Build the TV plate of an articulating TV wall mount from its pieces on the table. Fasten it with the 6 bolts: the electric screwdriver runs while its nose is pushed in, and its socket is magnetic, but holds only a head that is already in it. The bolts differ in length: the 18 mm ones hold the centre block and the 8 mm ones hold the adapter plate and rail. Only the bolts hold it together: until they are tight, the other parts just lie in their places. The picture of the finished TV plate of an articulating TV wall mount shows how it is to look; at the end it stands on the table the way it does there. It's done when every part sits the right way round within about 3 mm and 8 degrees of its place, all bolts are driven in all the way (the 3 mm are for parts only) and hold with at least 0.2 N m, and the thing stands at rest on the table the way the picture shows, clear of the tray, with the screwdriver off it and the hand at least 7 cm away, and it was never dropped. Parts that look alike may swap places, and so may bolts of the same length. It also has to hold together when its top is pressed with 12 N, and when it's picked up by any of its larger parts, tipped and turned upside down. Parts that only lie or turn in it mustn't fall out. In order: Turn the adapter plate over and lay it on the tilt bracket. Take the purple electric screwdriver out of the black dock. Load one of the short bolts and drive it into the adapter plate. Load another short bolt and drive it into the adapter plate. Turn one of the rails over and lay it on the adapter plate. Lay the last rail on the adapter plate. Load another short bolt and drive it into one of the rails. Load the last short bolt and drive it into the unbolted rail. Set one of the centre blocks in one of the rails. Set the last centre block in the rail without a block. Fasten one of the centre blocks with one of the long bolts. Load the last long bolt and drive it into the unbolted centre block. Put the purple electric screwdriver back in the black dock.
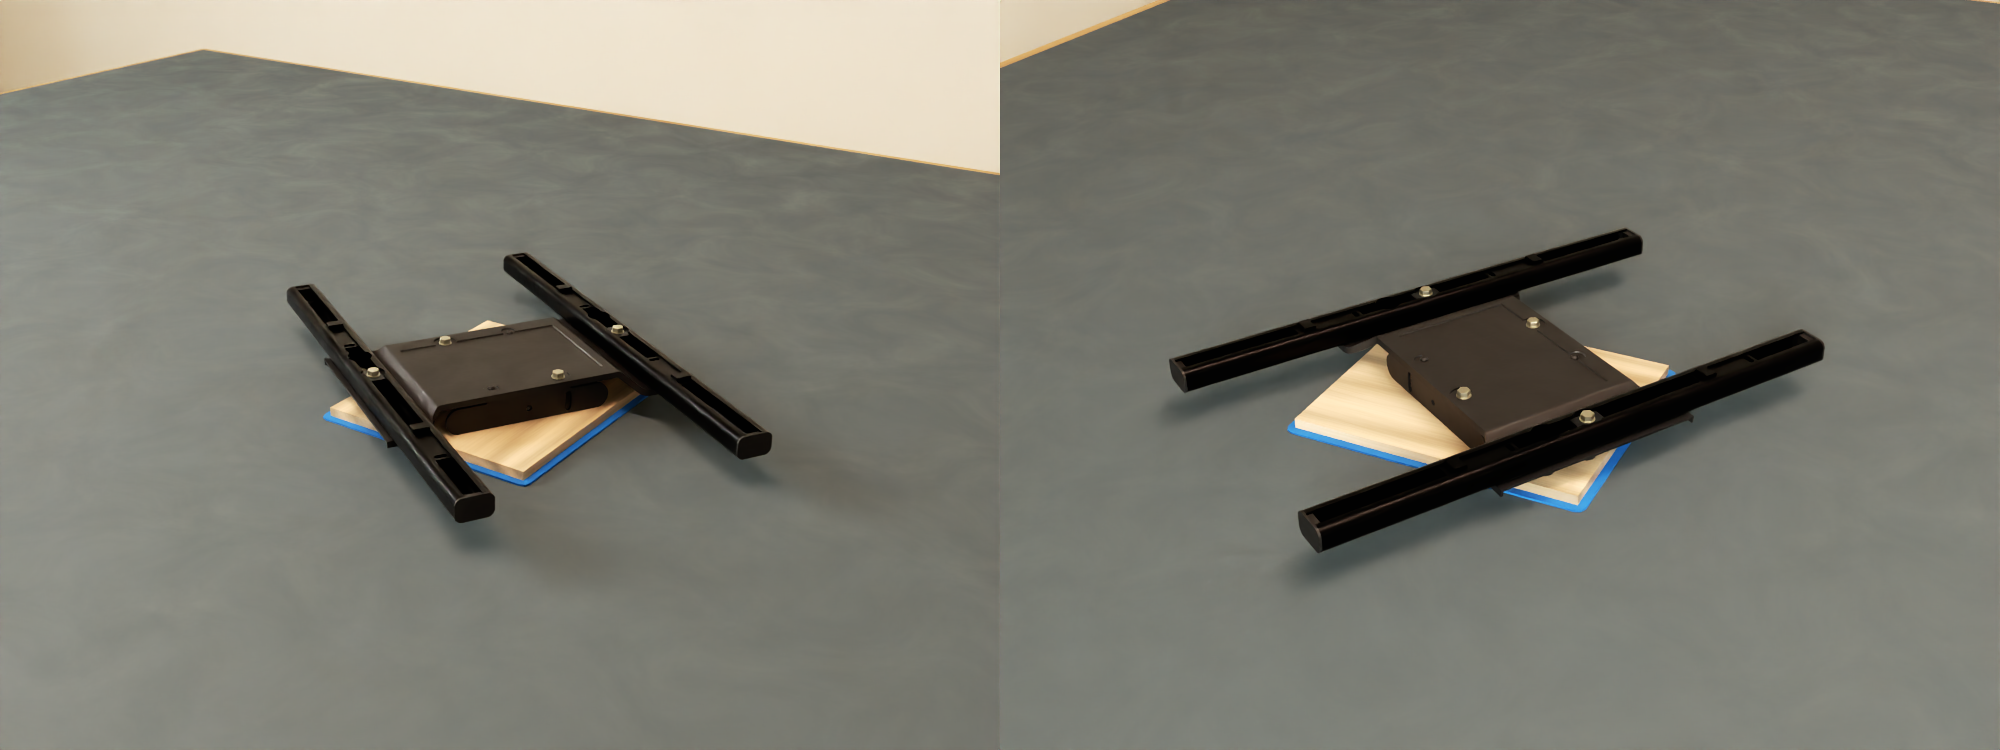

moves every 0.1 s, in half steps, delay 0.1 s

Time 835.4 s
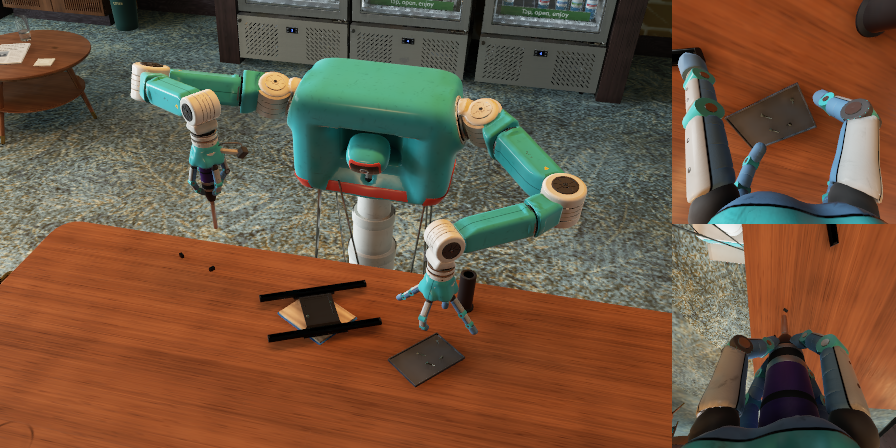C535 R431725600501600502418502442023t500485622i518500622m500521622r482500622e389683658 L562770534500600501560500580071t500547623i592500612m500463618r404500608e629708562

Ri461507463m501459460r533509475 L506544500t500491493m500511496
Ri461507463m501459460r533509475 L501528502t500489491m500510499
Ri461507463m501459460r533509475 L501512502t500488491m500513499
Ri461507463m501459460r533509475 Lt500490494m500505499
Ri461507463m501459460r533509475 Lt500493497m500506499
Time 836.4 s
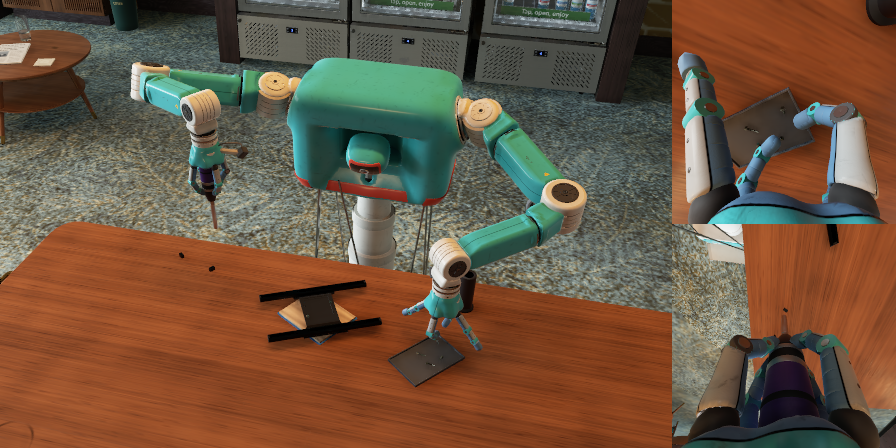C535 R431725600501600502418502442023t500485622i518500622m500521622r482500622e389683658 L565780534500600501560499580023t500521611i592500612m500485611r404500608e630713564

Ri461507463m501459460r533509475 Lt500495500
Ri461507463m501459460r533509475 Lt500499499m500502499
Ri461507463m501459460r533509475 Lt500496497i502500498m500508495r502500502
Ri461507463m501459460r533509475 Lt500499500i505500495m500499500r501500500
Ri461507463m501459460r533509475 Lt500499501m500498501
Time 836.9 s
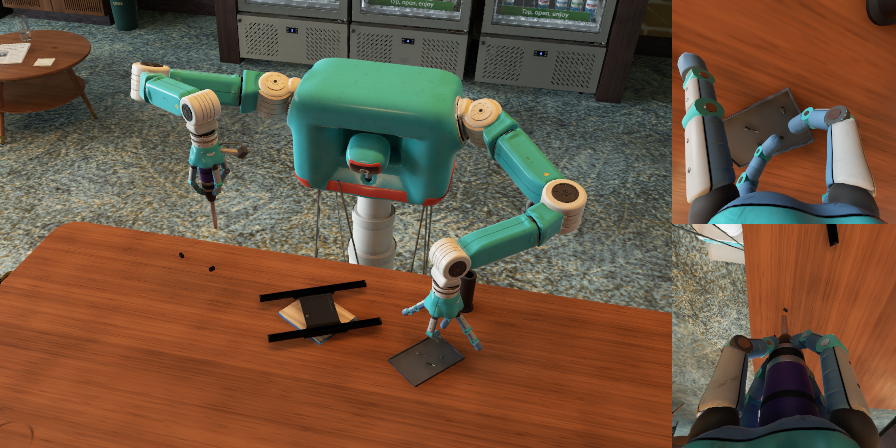C535 R431725600501600502418502442023t500485622i518500622m500521622r482500622e389683658 L565780534500600501560499580014t500515610i592500612m500488610r404500609e630713564

Ri461507463m501459460r533509475 Lr499500499
Ri461507463m501459460r533509475 Li503500497r497500497
Ri461507463m501459460r533509475 Li503500497r497500497
Ri461507463m501459460r533509475 Lr497500497
Ri461507463m501459460r533509475
Ri461507463m501459460r533509475
Ri461507463m501459460r533509475
Ri461507463m501459460r533509475
Ri461507463m501459460r533509475
Ri461507463m501459460r533509475
Ri461507463m501459460r533509475
Ri461507463m501459460r533509475
Ri461507463m501459460r533509475
Ri461507463m501459460r533509475
Ri461507463m501459460r533509475
Ri461507463m501459460r533509475
Ri461507463m501459460r533509475
Ri461507463m501459460r533509475
Ri461507463m501459460r533509475
Ri461507463m501459460r533509475
Ri461507463m501459460r533509475
Ri461507463m501459460r533509475 Lt500499500r497500497
Ri461507463m501459460r533509475 L499506502503502495500t500498499m500502499
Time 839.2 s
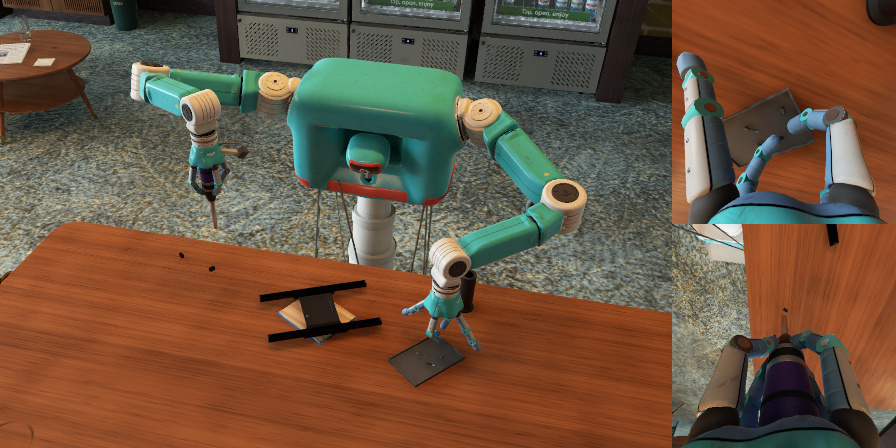C535 R431725600501600502418502442023t500485622i518500622m500521622r482500622e389683658 L565780534500600501560499580015t500514611i593500612m500486611r407500611e630713564

Ri461507463m501459460r533509475 L499520504512504489500t500495497i502500499m500508495r499500499
Ri461507463m501459460r533509475 L499530504513504488500t500492494i499500501m500513491r502500501
Ri461507463m501459460r533509475 L499532502508502492500t500490493i496500503m500515489r504500503
Ri461507463m501459460r533509475 L501522502503502497500t500503503i503500497m500495504r494500495
Ri461507463m501459460r533509475 L501508502t500505505
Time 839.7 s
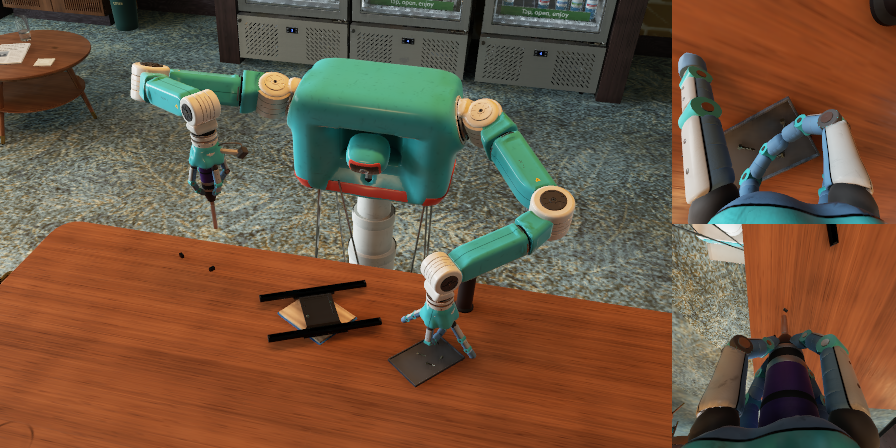C535 R431725600501600502418502442023t500485622i518500622m500521622r482500622e389683658 L565787534508599509562488578000t500507606i591500613m500496604r412500615e624716562

Ri461507463m501459460r533509475 L501498502500500500500m500492506
Ri461507463m501459460r533509475 L501496502r497500497
Ri461507463m501459460r533509475
Rt501518489i461507463m501459460r533509475
Ri461507463m501459460r533509475
Ri461507463m501459460r533509475
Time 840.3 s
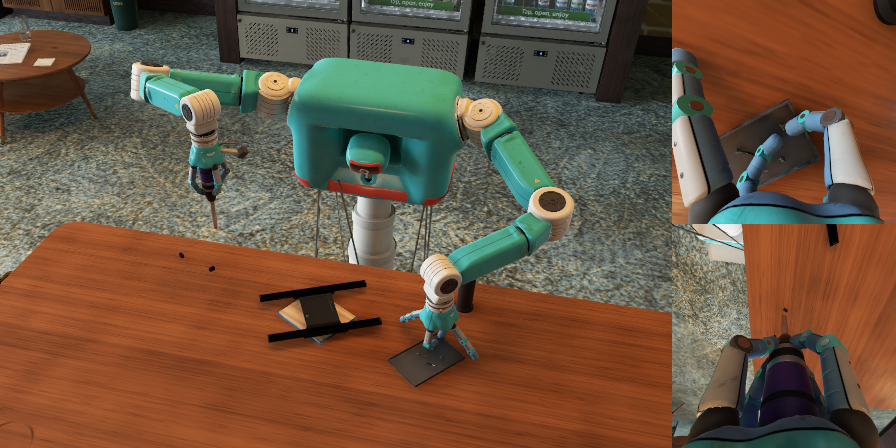C535 R431725600501600502418502442023t500485622i518500622m500521622r482500622e389683658 L565787534508599509562488577010t500512611i596500608m500488611r404500609e623717562

Ri461507463m501459460r533509475
Ri461507463m501459460r533509475 L501498502
Ri461507463m501459460r533509475 L501500502
Ri461507463m501459460r533509475 L501500502
Ri461507463m501459460r533509475 L500500500
Ri461507463m501459460r533509475 L502502499
Ri461507463m501459460r533509475 L502502501
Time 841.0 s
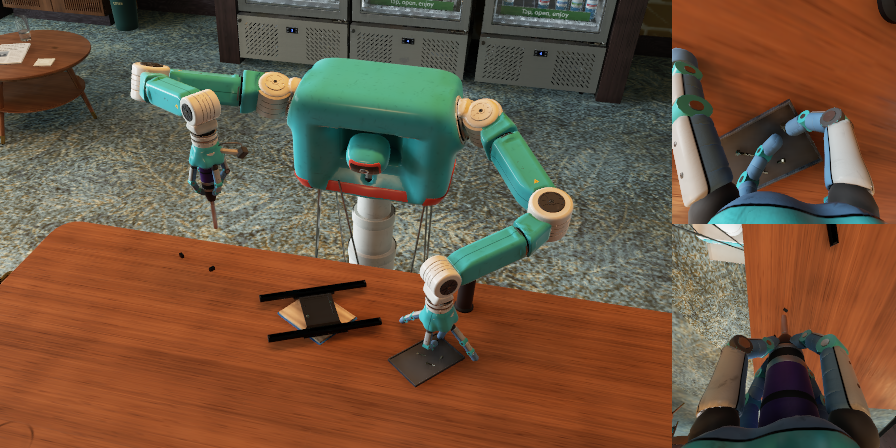C535 R431725600501600502418502442023t500485622i518500622m500521622r482500622e389683658 L564788534508599509562488577010t500512611i596500608m500488611r404500609e623717562

Ri461507463m501459460r533509475 L501500502
Ri461507463m501459460r533509475 L501500502
Ri461507463m501459460r533509475 L501500502
Ri461507463m501459460r533509475 L501500502
Ri461507463m501459460r533509475 L501500502
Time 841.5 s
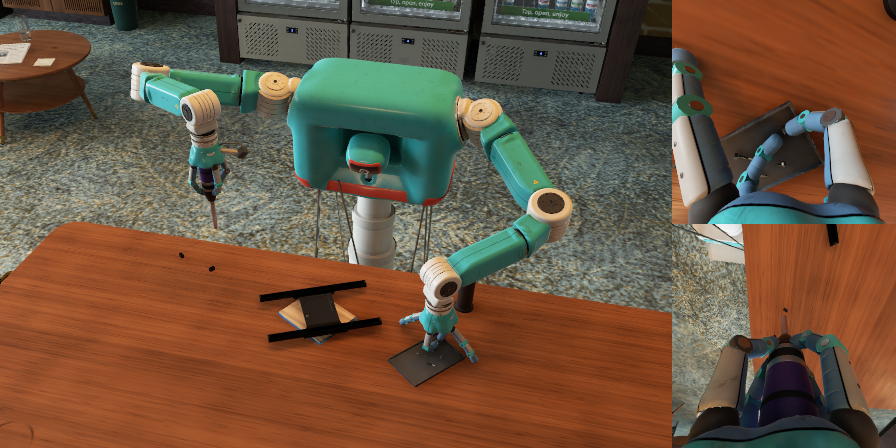C535 R431725600501600502418502442023t500485622i518500622m500521622r482500622e389683658 L565790534508599509562488577010t500512611i596500608m500488611r404500609e623718562

Ri461507463m501459460r533509475 L501502502
Ri461507463m501459460r533509475
Ri461507463m501459460r533509475 L501496502
Ri461507463m501459460r533509475 Lm500498502
Ri461507463m501459460r533509475 Lm500498502
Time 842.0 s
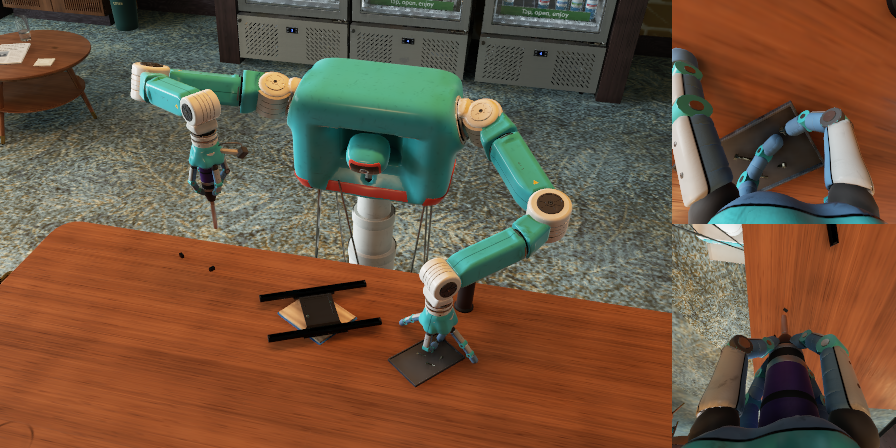C535 R431725600501600502418502442023t500485622i518500622m500521622r482500622e389683658 L564790534508599509562488577010t500512611i596500608m500489610r404500609e622718562

Ri461507463m501459460r533509475 Lm500498502
Ri461507463m501459460r533509475
Ri461507463m501459460r533509475 Lm500498502
Ri461507463m501459460r533509475
Ri461507463m501459460r533509475 L502498501
Ri461508463m501459460r533509475 Lm500497502
Ri461508463m501459460r533509475
Ri461508463m501459460r533509475
Ri461508463m501459460r533509475
Ri461508463m501459460r533509475 Lm500497503
Ri461508463m501459460r533509475
Ri461508463m501459460r533509475
Ri461508463m501459460r533509475
Ri461508463m501459460r533509475
Ri461508463m501459460r533509475 Lt500496500m500503501
Ri461508463m501459460r533509475 Lt500495500m500505500
Ri461508463m501459460r533509475 Lt500495500m500505500
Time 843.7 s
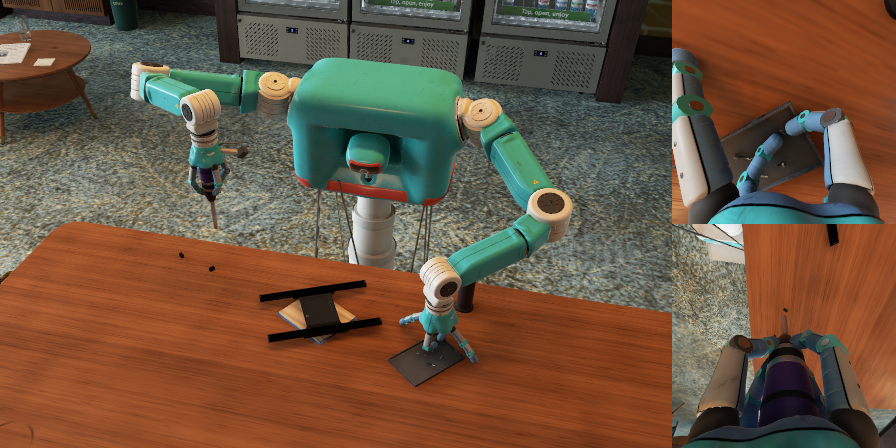C535 R431725600501600502418502442023t500485622i518500622m500521622r482500622e389683658 L565790534507599509562488577009t500511611i596500608m500489611r404500609e623718562

Ri461508463m501459460r533509475 Lt500495500m500505500
Ri461508463m501459460r533509475 Lt500495500m500504500
Ri461508463m501459460r533509475 Lt500498499i499500501m500502499r501500501
Ri461508463m501459460r533509475 Lt500498497i496500503m500503497r504500503
Ri461508463m501459460r533509475 L501498502i495500504r505500504
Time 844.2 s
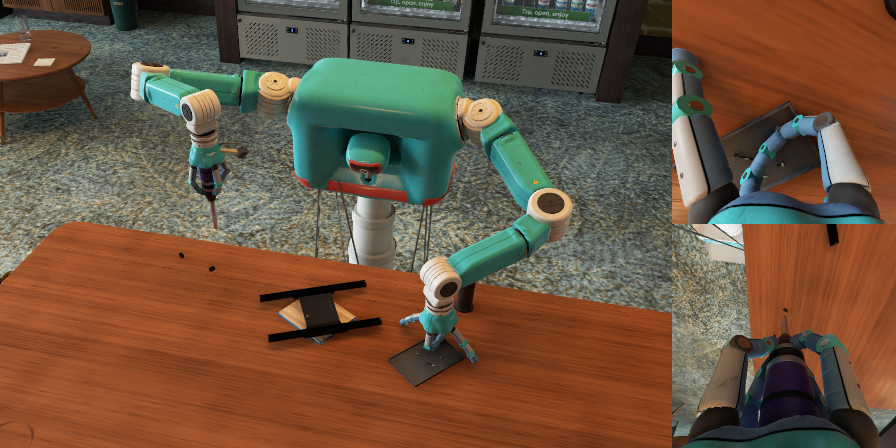C535 R431725600501600502418502442023t500485622i518500622m500521622r482500622e389683658 L565790534508599509562488577000t500505612i596500609m500494611r404500609e623718562

Ri461508463m501459460r533509475 Lt500498498i495500504r505500504
Ri461508463m501459460r533509475 L496494499497500503500i496500503r504500503
Ri461508463m501459460r533509475 L488490495492500508500i496500503r504500503
Ri461508463m501459460r533509475 L485492489488500511500i496500503r504500503
Ri461508463m501459460r533509475 L485496489488500509500i496500503r504500503
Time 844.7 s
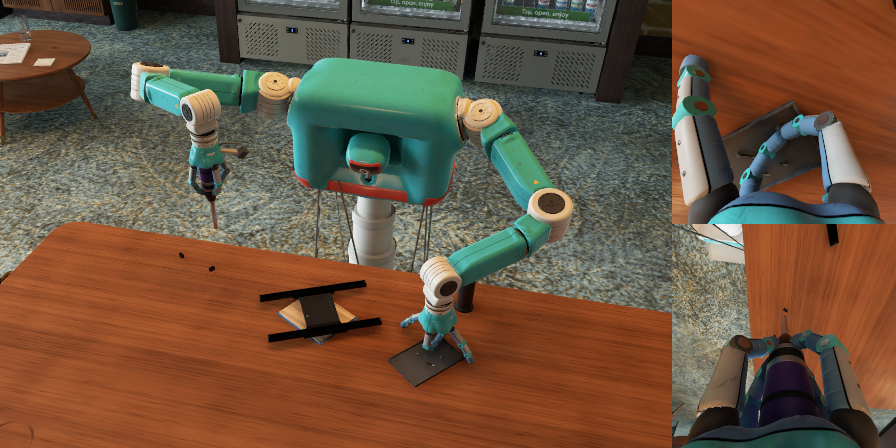C535 R431725600501600502418502442023t500485622i518500622m500521622r482500622e389683658 L563789534505600506562492578000t500506611i590500613m500494610r410500614e623718562

Ri461508463m501459460r533509475 L490496494491500506500i496500503r504500503
Ri461508463m501459460r533509475 Lt500499499i498500501m500503499r502500501
Ri461508463m501459460r533509475 L500496500i501500499m500501500r499500499
Ri461508463m501459460r533509475 Lt500501500m500499500
Ri461508463m501459460r533509475 Lt500502500m500497500
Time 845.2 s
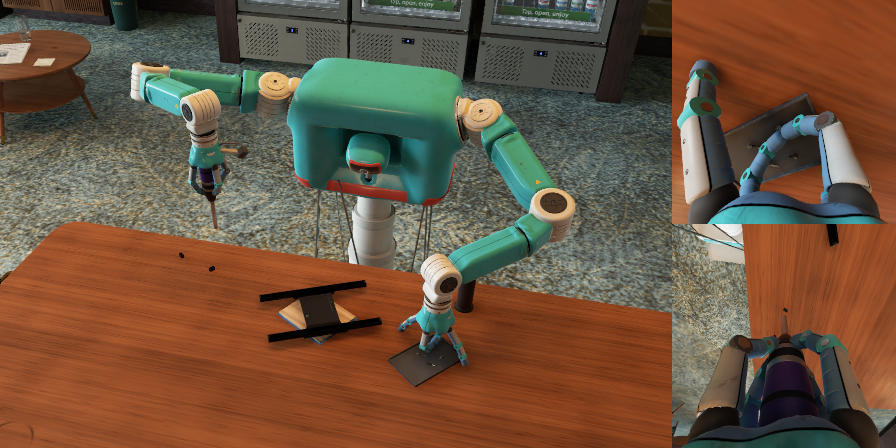C535 R431725600501600502418502442023t500485622i518500622m500521622r482500622e389683658 L561789532500600500563500578000t500506611i585500616m500494611r415500616e624718563

Ri461508463m501459460r533509475 Lt500504500m500496500
Ri461508463m501459460r533509475 Lt500506500i505500497m500495500r495500497
Ri461508463m501459460r533509475 L501496502i506500496r494500496
Ri461508463m501459460r533509475 Li507500495r493500495
Ri461508463m501459460r533509475 Lm500498501
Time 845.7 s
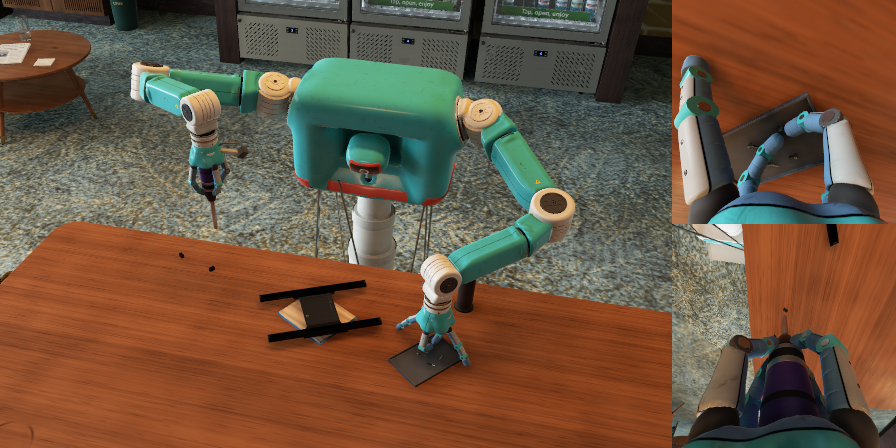C535 R431725600501600502418502442023t500485622i518500622m500521622r482500622e389683658 L561789532500600500563500578008t500511611i591500613m500490610r409500613e624718563

Ri461508463m501459460r533509475 L499496502i503500497r497500497
Ri461508463m501459460r533509475 L497496505
Ri461508463m501459460r533509475 Li501500499r499500499
Ri461508463m501459460r533509475 Li502500498r498500498
Ri461508463m501459460r533509475 Li502500498r498500498
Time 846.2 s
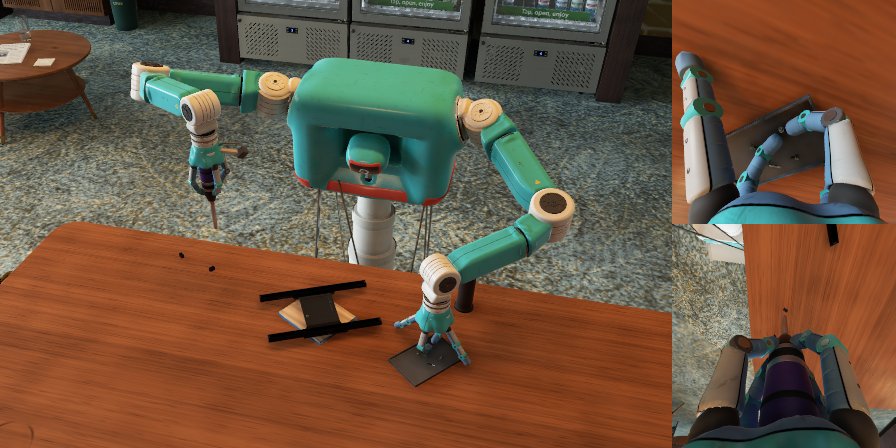C535 R431725600501600502418502442023t500485622i518500622m500521622r482500622e389683658 L561789532500600500563500578011t500512611i593500612m500488611r407500612e624718563

Ri461508463m501459460r533509475 Li503500497r497500497
Ri461508463m501459460r533509475
Ri461508463m501459460r533509475 Li503500497r497500497
Ri461508463m501459460r533509475
Ri461508463m501459460r533509475
Ri461508463m501459460r533509475 L500498500
Ri461508463m501459460r533509475 Li505500495r494500495
Ri461508463m501459460r533509475 L501500502
Ri461508463m501459460r533509475 L501502502r497500497
Ri461508463m501459460r533509475 L501502502i503500497r498500498
Ri461508463m501459460r533509475 L501502502i503500497
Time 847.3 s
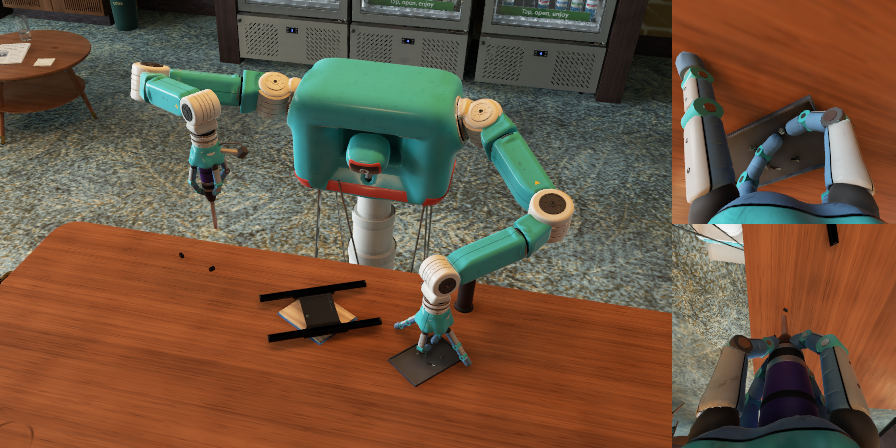C535 R431725600501600502418502442023t500485622i518500622m500521622r482500622e389683658 L560790532500600500563500578011t500512611i593500611m500488611r404500609e624718563

Ri461508463m501459460r533509475 L501498502r498500498
Ri461508463m501459460r533509475 Lt500500501r497500497
Ri461508463m501459460r533509475
Ri461508463m501459460r533509475
Ri461508463m501459460r533509475 Lm500499501r498500498
Ri461508463m501459460r533509475
Ri461508463m501459460r533509475
Ri461508463m501459460r533509475 Lt500501501m500498501
Ri461508463m501459460r533509475
Ri461508463m501459460r533509475
Ri461508463m501459460r533509475 Lt500497501m500503501
Ri461508463m501459460r533509475 Lt500496501m500504501
Ri461508463m501459460r533509475 L502500501t500495500m500505500
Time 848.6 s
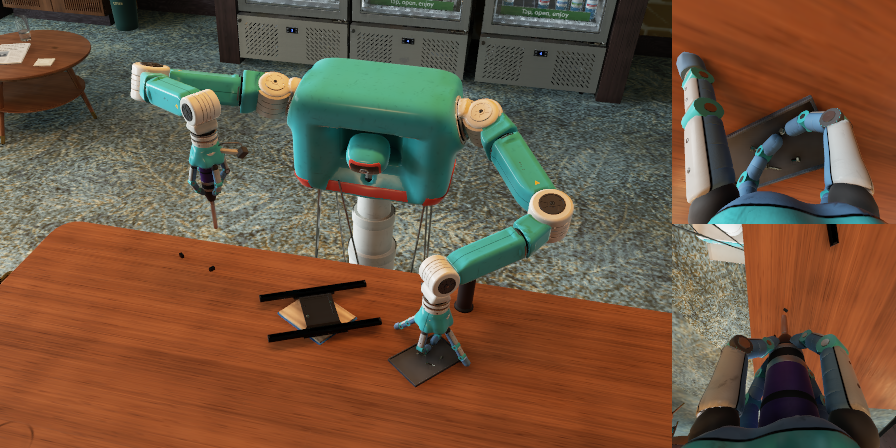C535 R431725600501600502418502442023t500485622i518500622m500521622r482500622e389683658 L560790532500600500563500578008t500510611i593500612m500489611r406500611e624718563

Ri461508463m501459460r533509475 Lt500495500m500505500
Ri461508463m501459460r533509475 Lt500499500m500503500
Ri461508463m501459460r533509475 Lt500499499i503500498m500503498r498500498
Ri461508463m501459460r533509475 Lt500498499i501500500m500503498r501500500
Ri461508463m501459460r533509475 L501496502i499500501r502500502
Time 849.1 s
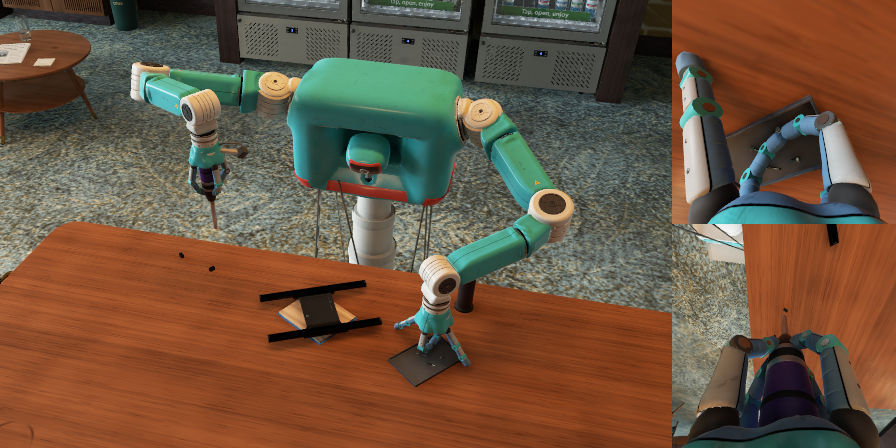C535 R431725600501600502418502442023t500485622i518500622m500521622r482500622e389683658 L560790532500600500563500578000t500506610i594500611m500494610r407500611e624718563

Ri461508463m501459460r533509475 L501490502i497500503r502500502
Ri461508463m501459460r533509475 L501484502
Ri461508463m501459460r533509475 L502480501i498500502m500503498r501500500
Ri461508463m501459460r533509475 L501484502
Ri461508463m501459460r533509475 Lr501500501
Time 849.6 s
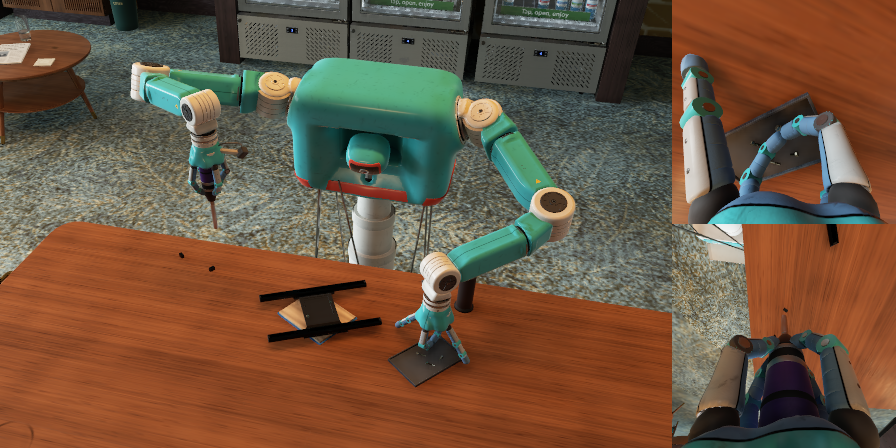C535 R431725600501600502418502442023t500485622i518500622m500521622r482500622e389683658 L561788532500600500563499578000t500505611i591500613m500494610r410500614e624717563

Ri461508463m501459460r533509475 L500496500i499500501r504500503
Ri461508463m501459460r533509475
Ri461508463m501459460r533509475 Lr501500501
Ri461508463m501459460r533509475 Lr501500500
Ri461508463m501459460r533509475 Lr499500499
Ri461508463m501459460r533509475 Lt500498498
Ri461508463m501459460r533509475 Lr502500501
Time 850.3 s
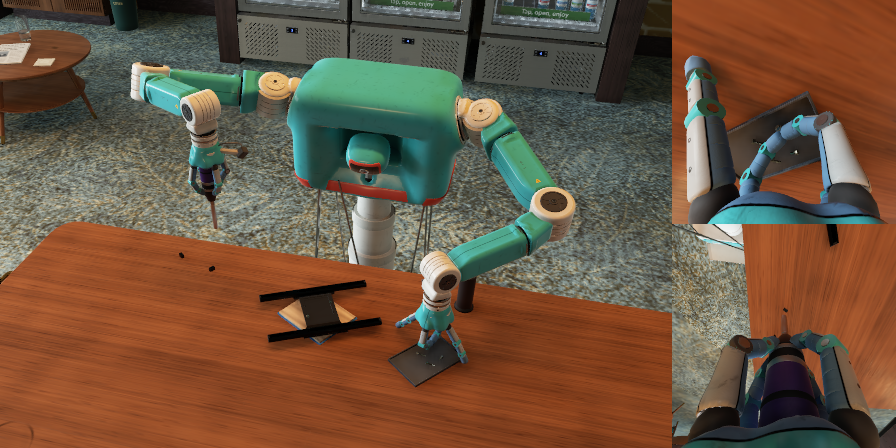C535 R431725600501600502418502442023t500485622i518500622m500521622r482500622e389683658 L560788532500600500563500578000t500505611i589500614m500494610r414500616e624717562

Ri461508463m501459460r533509475
Ri461508463m501459460r533509475
Ri461508463m501459460r533509475
Ri461508463m501459460r533509475
Ri461508463m501459460r533509475
Ri461508463m501459460r533509475
Ri461508463m501459460r533509475
Ri461508463m501459460r533509475
Ri461508463m501459460r533509475
Ri461508463m501459460r533509475
Ri461508463m501459460r533509475
Ri461508463m501459460r533509475
Ri461508463m501459460r533509475
R510496497499500496500i461508463m501459460r533509475 L499486504
R526498487497502488500i461508463m501459460r533509475 L498470507
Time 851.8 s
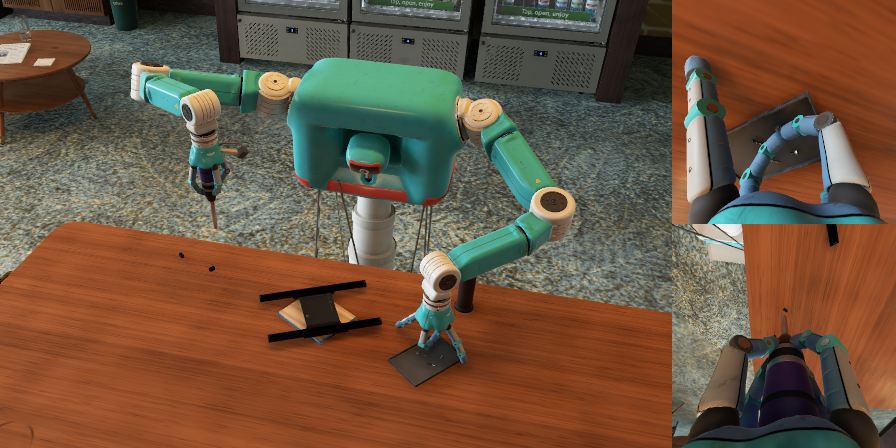C535 R431725600501600502418502442023t500485622i518500622m500521622r482500622e389683658 L560788532500600500563500578000t500505611i589500614m500494610r416500617e624717562

R546502478494506479500i461508463m501459460r533509475 L494452510501498504500
R564502469491506471500i461508463m501459460r533509475 L489438515502494508500
R573502464490506468500i461508463m501459460r533509475 L487440522504490515500
R577504463491508465500i461508463m501459460r533509475 L486454524508486523500
R579504461491508465500i461508463m501459460r533509475 L486470526511484526500
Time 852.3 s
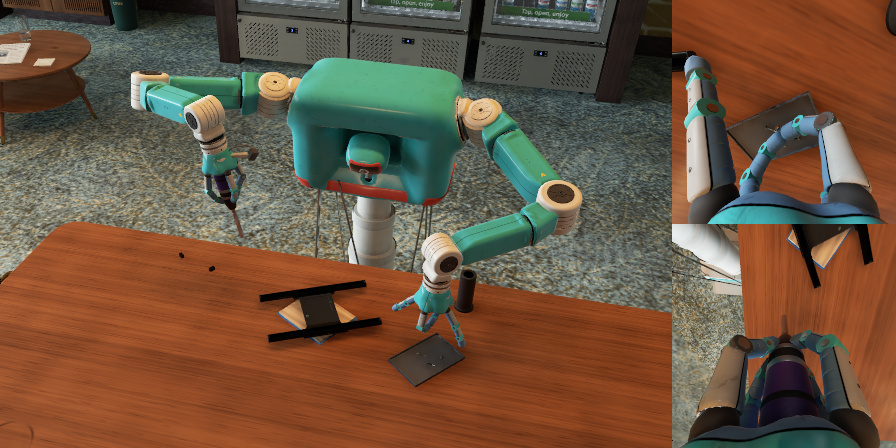C535 R443727594518598496418513445023t500485622i518500622m500521622r482500622e389687652 L558777535496600501560502580000t500505611i589500614m500494610r416500617e628712563

R578504459491506465500i461508463m501459460r533509475 L486476526511484528500
R577506462493506465500i461508463m501459460r533509475 L484476527511484528500
R577506462493506465500i461508463m501459460r533509475 L484478527513484528500
R577506462493506465500i461508463m501459460r533509475 L486478526513484528500
R575506462493506465500i461508463m501459460r533509475 L486478526515484527500
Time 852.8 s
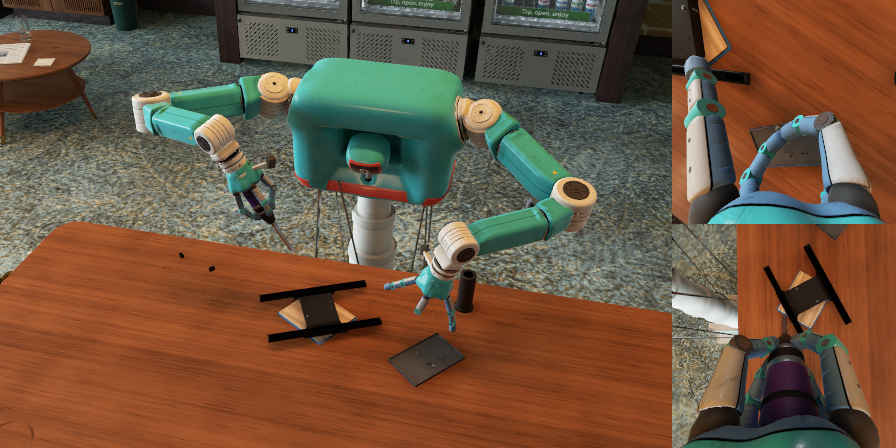C535 R467730582551585487423539449023t500485622i518500622m500521622r482500622e392697642 L553769542468594509545506589000t500505610i589500614m500494610r416500617e636713567

R575506462492506463500i461508463m501459460r533509475 L486478526515484527500
R577506462492506463500i462508463m501459460r533509475e523550467 L484478527515486527500
R577506462493506465500i462508463m501459460r533509475 L486480524515488525500t500498499
R579508461495506464500i462508463m501459460r533509475 L489484519514490523500
R577516463496504470500i462508463m501459460r533509475 L491488515510492516500
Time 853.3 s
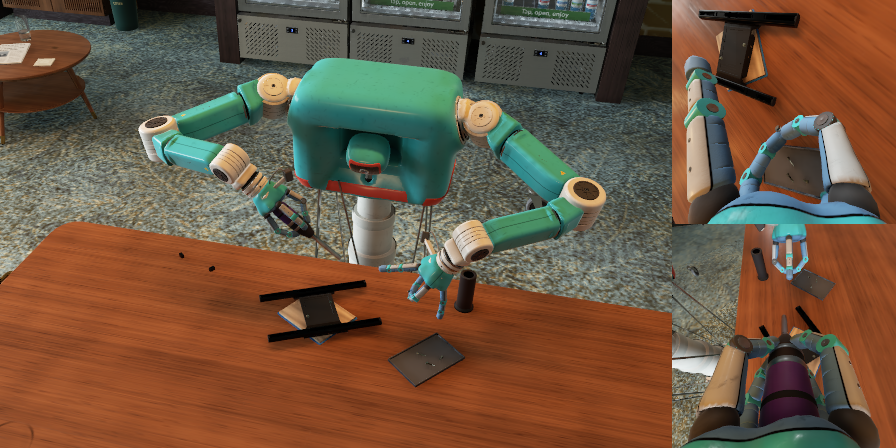C535 R488732570576562479438560450023t500485622i518500622m500521622r482500622e398711633 L548764549444581516531503595000t500505610i589500614m500494610r416500617e643717573

R578526467496502478500i462508463m501459460r533509475
R568528476497502488500i462508464m501459461r533509476
R552524486i462508464m501459461r533509476
R530512494i462508463m501459460r533509475 L501496502
R512504499i462508463m501459460r533509475
